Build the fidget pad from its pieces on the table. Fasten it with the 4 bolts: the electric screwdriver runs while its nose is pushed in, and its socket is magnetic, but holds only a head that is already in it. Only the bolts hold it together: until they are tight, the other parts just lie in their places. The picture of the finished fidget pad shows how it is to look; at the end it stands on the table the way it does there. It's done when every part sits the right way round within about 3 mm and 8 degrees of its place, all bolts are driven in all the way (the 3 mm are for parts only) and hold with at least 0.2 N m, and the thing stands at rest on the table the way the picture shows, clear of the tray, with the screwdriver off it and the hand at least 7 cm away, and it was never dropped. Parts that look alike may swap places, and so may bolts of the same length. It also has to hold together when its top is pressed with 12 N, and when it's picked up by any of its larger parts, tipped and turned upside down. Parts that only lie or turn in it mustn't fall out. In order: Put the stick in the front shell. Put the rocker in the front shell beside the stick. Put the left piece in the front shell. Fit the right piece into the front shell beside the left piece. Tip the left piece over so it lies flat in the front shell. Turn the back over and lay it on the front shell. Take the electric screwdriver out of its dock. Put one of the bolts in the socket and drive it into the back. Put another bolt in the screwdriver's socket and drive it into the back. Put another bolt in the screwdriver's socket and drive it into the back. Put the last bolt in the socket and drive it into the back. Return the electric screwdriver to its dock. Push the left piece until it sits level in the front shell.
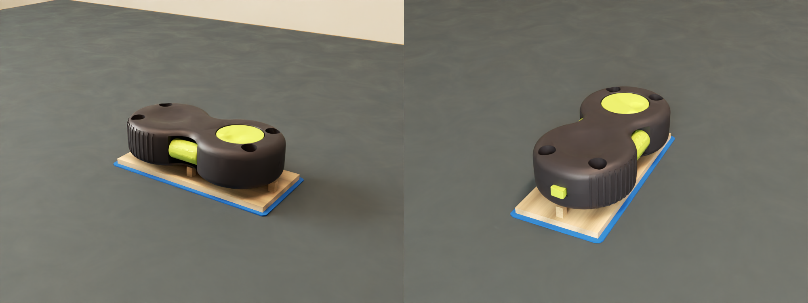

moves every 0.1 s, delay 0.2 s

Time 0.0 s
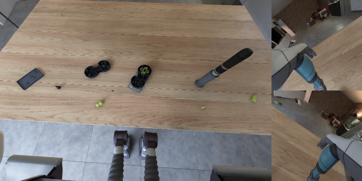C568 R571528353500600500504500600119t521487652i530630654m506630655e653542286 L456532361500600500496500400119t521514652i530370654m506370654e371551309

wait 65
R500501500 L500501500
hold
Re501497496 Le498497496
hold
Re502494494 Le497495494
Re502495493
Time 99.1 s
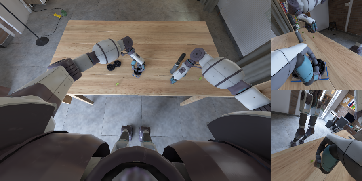C568 R584673341500600500415500447000t523552632i528565634m509556578e651600262 L507678370494594467402500519001t525458634i527428636m509444579e408605320

hold
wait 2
Lt500498499i500503498
Lt499500500i500501500
Lt500501500i500499500
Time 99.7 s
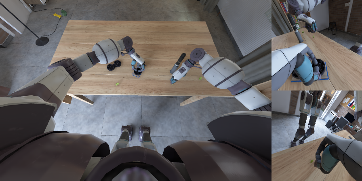C568 R584673341500600500415500447000t523552632i528565634m509556578e651600262 L507678370494594467402500519001t525458634i527428636m509444579e408605320

hold
Lt500502500i500498500
Lt500503500i500498500
Lt500507501i499494500m500500501
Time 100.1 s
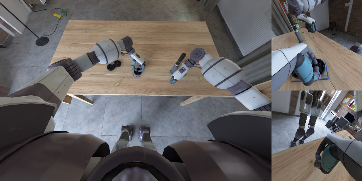C568 R584673341500600500415500447000t523552632i528565634m509556578e651600262 L507678370494594467402500519002t525458633i527427636m509444579e408605320

Lt500507501i499492499m500501506
Lt500506500i499493499m500502509
Lt499500500m500502509
Lt500497500i500501500m500500507
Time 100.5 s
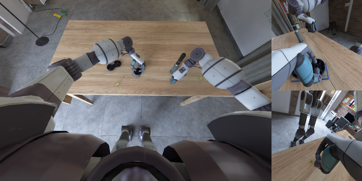C568 R584673341500600500415500447000t523552632i528565634m509556578e651600262 L507678370494594467402500519012t525465634i526420636m509445583e408605320

Lt500497500i500503500m500499505
hold
hold
hold
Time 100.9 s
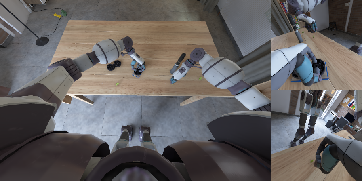C568 R584673341500600500415500447000t523552632i528565634m509556578e651600262 L507679370494594467402500519009t524463634i526421635m509446592e408605320

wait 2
L500499500
L500498499t500502500i500501500
L500496500501500499500t500499500
L500495501502501499500t500499499i500503499
L500495501504501498500t500494497i501506497m500500497
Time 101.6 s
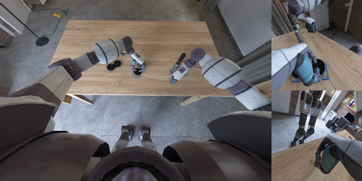C568 R584673341500600500415500447000t523552632i528565634m509556578e651600262 L507678370494594467402500519010t524464634i526422635m509445593e408605320

L500495500506501497500t501491496i502510496m500501496
L500497499508502496500t501491497i502509497m500500496
L500498498509502496500t501491497i501508497m500500496
L500500498509502496500t500494499i500505499m500500496
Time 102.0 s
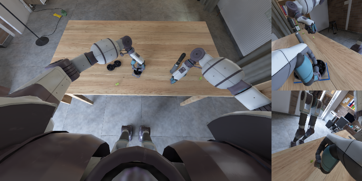C568 R584673341500600500415500447000t523552632i528565634m509556578e651600262 L507676370496596473402502521000t525456631i528430632m509446589e405605319

L500501499509502496500t501494499i501506499m500500496
L500501500507502496500t500495499m500500496
L500503499505501497500t501492497i501507497m500500496
Lt501491497i501508497m500500496
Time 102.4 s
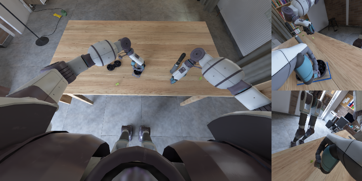C568 R584673341500600500415500447000t523552632i528565634m509556578e651600262 L507676371502599487403505524000t525451630i529435632m509446584e400606315

L501502500t501491496
L501501502t501490496i501509497m500499498
Li502509496m500499498
R500500500 Lt502489495i502510495m500499499
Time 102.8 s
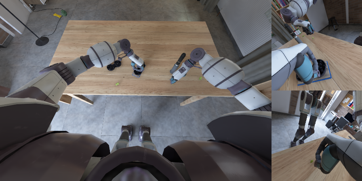C568 R584673341500600500415500447000t523552632i528565634m509556578e651600262 L507677371503599489403505525000t525451631i528436633m509445580e399606314

Li502510495
Lt501489494i500510495
hold
L500501500t502488494
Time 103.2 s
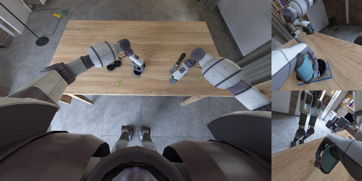C568 R584673341500600500415500447000t523552632i528565634m509556578e651600262 L507677371503599489403505525000t524450632i529436633m509444579e399607314

L499501500501500500500
L499502499t502487494i499510494
hold
L500502499
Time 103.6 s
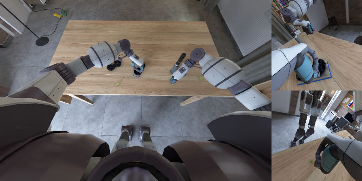C568 R584673341500600500415500447000t523552632i528565634m509556578e651600262 L507677371503599490403505525000t524450632i531437634m509444579e399607314

L500502500i501511494
L500503500
L500500500
hold
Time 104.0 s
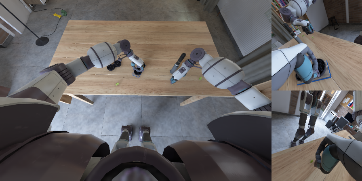C568 R584673341500600500415500447000t523552632i528565634m509556578e651600262 L507678371503599490403505525000t523450633i528437634m509444579e399607314

Li502510494
Lt503488494
hold
Lm500500501
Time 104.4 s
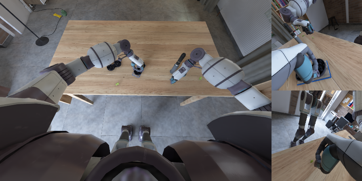C568 R584673341500600500415500447000t523552632i528565634m509556578e651600262 L507678371503599490403505525000t523450633i529437634m509444579e399607314

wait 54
R501501500500501500500
R503504498500504500500
R506508496500507500500
R507513495501509500500
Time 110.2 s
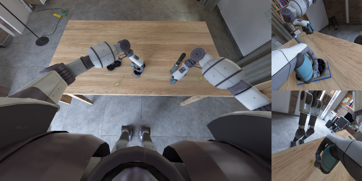C568 R584673341500600500415500448000t523552632i528565634m509556578e651600262 L507678370503599490403505525000t524450633i529437634m509444580e399607314

R507516497501508500500
R504517498
R501513501
R498508502
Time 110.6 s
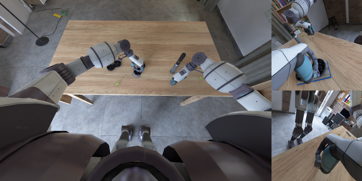C568 R587678340500600500410500457000t523552632i528565634m509556578e652600257 L507678371503599490403505525000t524450633i529437634m509444580e399607314

R498504504
R498502504
R498502504
R498502504
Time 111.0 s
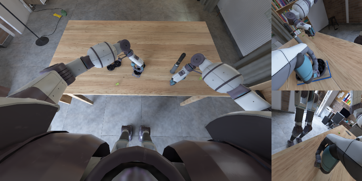C568 R586681341500600500410500457000t523552632i528565634m509556578e651601258 L507678371503599490403505525000t524450633i529437634m509444580e399607314

R498502504
R498501504
R497501504
R497501504
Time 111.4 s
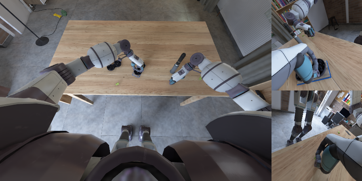C568 R585681342500600500410500457000t523552632i528565634m509556578e650602259 L507678370503599490403505525000t524450633i529437634m509444580e399607314

R498499503t503514492m500500501
R500498501t502509495i501493496m500499505
R500497500t502501499i500500499m500498509
R501497499t501493501i499507501m500500508
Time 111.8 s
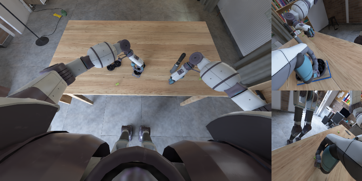C568 R584681343500600500410500457000t523552632i528565634m509556579e649603260 L507678370503599490403505525000t524450633i529437634m509444580e399607314

R501496499t501496500i499503501m500500508
R500496500t500494501i499505501m500500507
R498496502t500498500m500499504
R497496504t500495500i499505500m500500502
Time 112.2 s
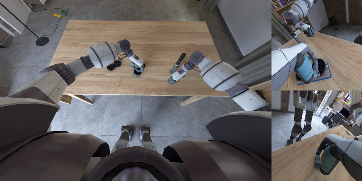C568 R585679343500600500410500457000t524547633i527570635m509554590e650602260 L507678371503599490403505525000t524450633i529437634m509444580e399607314

R497496505t500498500i500502500
R498497505t500495500i499504500
R498498504t500495500i499505500
R499499503
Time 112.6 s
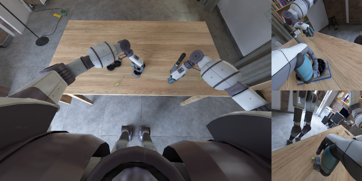C568 R584678345500600500410500457001t524543633i527574635m509554593e650602261 L507678371503599490403505525000t524450633i529437634m509444580e399607314

R500499501
hold
hold
hold
hold
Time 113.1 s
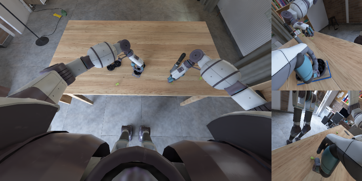C568 R583677346500600500410500457008t524538633i526579635m509554593e649603262 L507678371503599490403505525000t524450633i529437634m509444580e399607314

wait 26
R500500500501501500500
R500501499503501501500i500499500
R501501497506501503500
R502502495509501504500
R503504494512502505500t500501500
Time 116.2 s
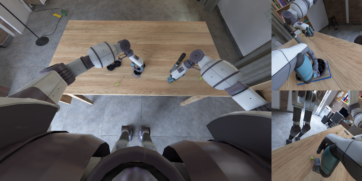C568 R583677346500600502409501458008t524538633i526579635m509554593e650602261 L507678370503599490403505525000t524450633i529437634m509444580e399607314

R502506493515502506500
R502508494514501505500
R502511495510501504500
R501512498506501503500
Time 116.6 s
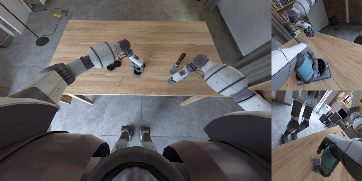C568 R584679344493598518408501460007t524539633i526578635m509554593e654600251 L507678371503599490403505525000t524450633i529437634m509444580e399607314

R500513499503501502500
R500509500
R500505500
hold
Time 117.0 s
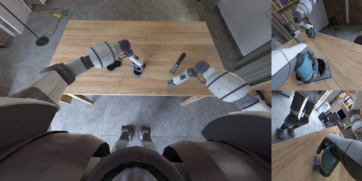C568 R584683343489596527408501462007t524539633i526578635m509554593e655600245 L507678370503599490403505525000t524450633i529437634m509444580e399607314

hold
Rt500501500i500498500
Rt500504500i501495500
hold
Rt500504500i501495500
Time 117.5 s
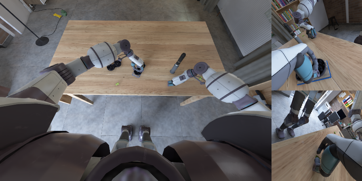C568 R584685343489595528408501462007t524539633i526578635m509554593e655601245 L507678371503599490403505525000t524450633i529437634m509444580e399607314

Rt500503500i500495500
Rt500503500i500495500
Rt500503500i500495500
Rt500504500i501495500
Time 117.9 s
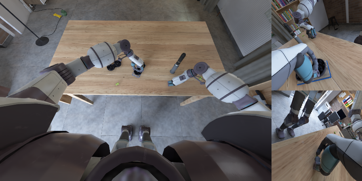C568 R584685343489595528408501462000t524543633i527571636m509554593e655601245 L507678371503599490403505525000t524450633i529437634m509444580e399607314

Rt500500499i500499499
Rt501502498i501498498m500500498
Rt501503498i501497498m500499496
hold
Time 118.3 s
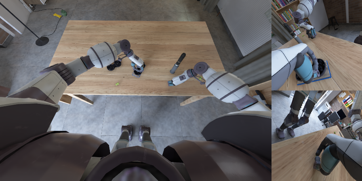C568 R584684343489595528408501462000t524545634i527568636m509554593e655601245 L507678371503599490403505525000t524450633i529437634m509444580e399607314

Rm500500496
Rt500504498m500500496
Rm500500496
Rm500500496
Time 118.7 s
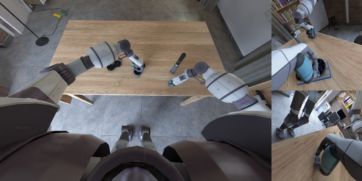C568 R584684343489595528408501462000t524545633i528568635m509554589e655601245 L507678371503599490403505525000t524450633i529437634m509444580e399607314

Rm500500496
R500500500m500501497
R500499500m500501498
R500496500
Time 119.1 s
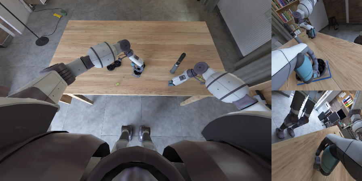C568 R584684343489595528408501462000t524545633i528568636m509554583e655601245 L507678371503599490403505525000t524450633i529437634m509444580e399607314

R500494500m500501499
R500493500
R500494500
hold
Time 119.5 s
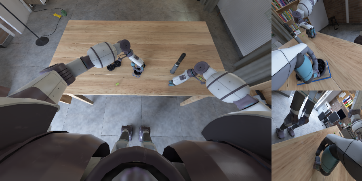C568 R584683343489595528408501462000t524545633i528568636m509555581e655600244 L507678370503599490403505525000t524450633i529437634m509444580e399607314

hold
Rt501504499
hold
hold
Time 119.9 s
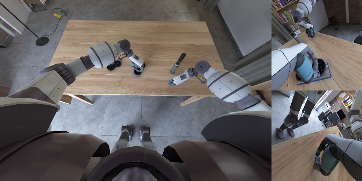C568 R584682343489595528408501462000t524545633i528568636m509556581e656600244 L507678370503599490403505525000t524450633i529437634m509444580e399607314

Ri500496498
hold
hold
hold
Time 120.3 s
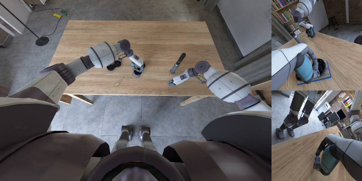C568 R584682343489595528408501462000t524545634i528568636m509556581e656600244 L507678370503599490403505525000t524450633i529437634m509444580e399607314

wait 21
R500499500
R498496501 L499498500
R494492502499502500500 L499495500
R485487505498505500500 L497489500500498500500
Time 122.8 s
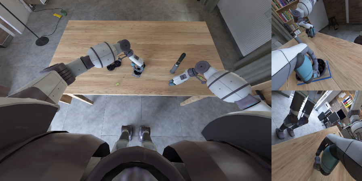C568 R584681343489595528408501462000t524545634i527568636m509556581e656599244 L507678370503599490403505525000t524450633i529437634m509444580e399607314

R475483507497507500500 L495483500500496500500
R465479509495511501500 L488480501500493501500
R459478511494514501500 L481480502500490501500
R455480513493515501500e487512520 L473481504501486501500
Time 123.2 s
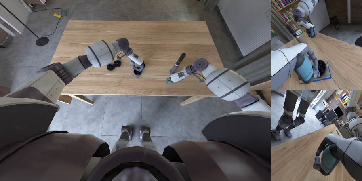C568 R577676345491596525405500469000t524545634i527568636m509556581e655600246 L506673371503599490402505521000t524450633i529437634m509444580e396605313

R452483514493515501500 L470482505501483501500
R451484514493516501500 L467482505501481501500
R449486513493517502500 L466484503501481501500
R448488513493517502500 L466484503501482501500
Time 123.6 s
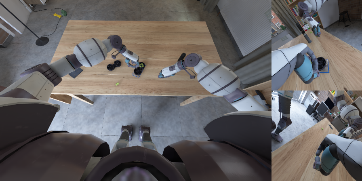C568 R558668350495598517401497490000t524545634i527568636m509556581e650605254 L495665372503600492400503500000t524450633i529437634m509444580e385601309

R447491513493517501500 L467484504501482501500e468483481
R448495513493517501500 L469485505501482501500
R449499513492517501500 L469485506502482501500
R451502512493516501500 L469484505502482501500
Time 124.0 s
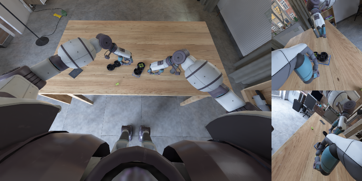C568 R537663355497600507401496515000t524545634i527568636m509556581e638614264 L481658374503600494403501474000t524450633i529437634m509444580e371595300

R453505511493516501500 L468484505501482501500
R455509510494516501500 L468485503501482501500
R458514510494515501500 L468485504501481502500
R466518508495512501500 L466487504501481502500
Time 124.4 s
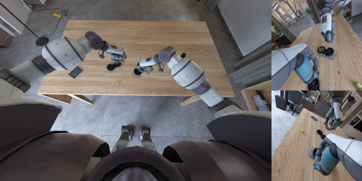C568 R517664359496600496407498538000t524545634i527568636m509556581e623624273 L468652376503600496413500450000t524450633i529437634m509444580e361589292

R476520506497509501500 L467486506501482501500
R486520503499505500500 L470487505502484501500
R494517502500502500500 L477488503502487502500
R499511501 L484492501501491502500
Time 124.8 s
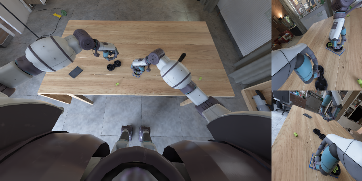C568 R504671362494599490415500552000t524545634i527568636m509556581e610631276 L455646378502600498429500429000t524450633i529437634m509444580e353583284

R501507501 L491494501500494501500
L495498501
Rt500504498 L498499501500499500500
hold
